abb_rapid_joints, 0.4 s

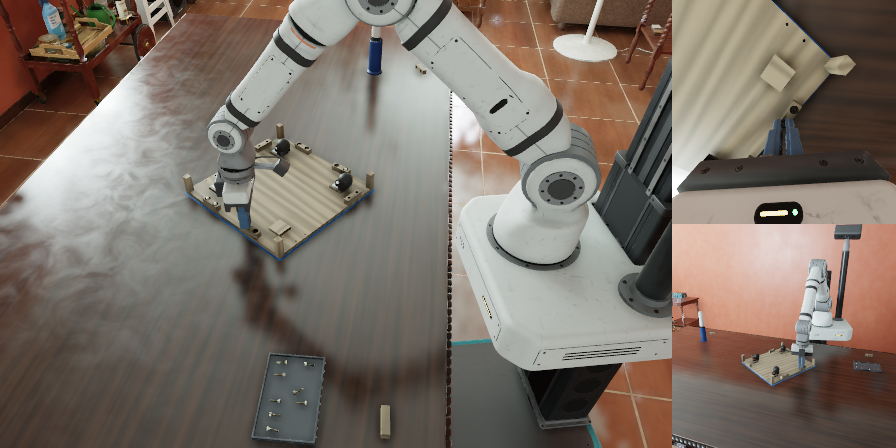R joints 18 43 99 0 38 167, 591 -171 36, 0 0 -100, 9 100 0, 5. Torso joints 455. Base. Camera 486 645 776, -7 -73 -68, -99 10 0
MoveAbsJ [17.7,43.3,99.2,-0.4,37.5,167.4], vmax, fine, tool0;
g_MoveTo 4.7;
Set_torso [455.0];
Set_base [0.0,0.0,0.0];

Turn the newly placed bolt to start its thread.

MoveAbsJ [17.8,42.9,99.4,-0.4,37.7,167.4], vmax, fine, tool0;
g_MoveTo 4.3;
